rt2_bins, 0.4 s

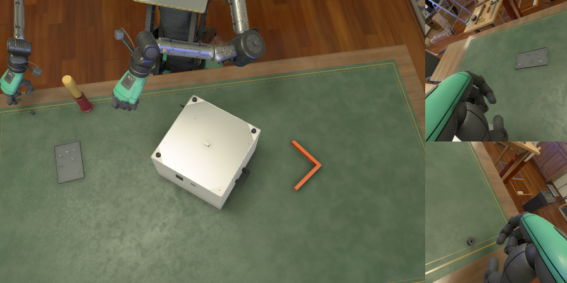R 515 -443 56, 0 0 -100, 87 -50 0, 12, tips 18 28 106, 17 66 107, 7 43 74, -10 41 66, -21 39 60. L 537 18 264, -1 0 -100, -86 50 0, 10, tips 17 -29 106, 18 -65 108, 7 -43 74, -10 -40 66, -21 -39 59. Base. Camera 1001 383 1296, -35 -8 -93, -22 98 0

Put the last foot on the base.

0 132 130 123 128 128 128 224 128 128 128 128 128 128 128 128 128 128 128 128 128 128 128 128 128 128 128 128 128 228 128 128 128 128 128 128 128 128 128 128 128 128 128 128 128 128 128 128
